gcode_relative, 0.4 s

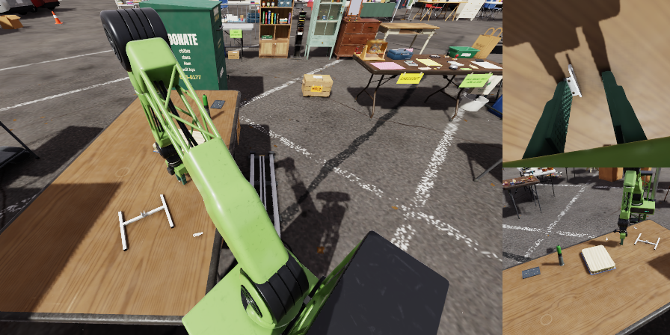R 751 -65 3, 0 0 -100, -99 -10 0, 36. Base. Camera -2 138 790, 51 -49 -71, -70 -72 0

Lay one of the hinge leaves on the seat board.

G91 G1 X1.4 Y-0.5 Z7.8
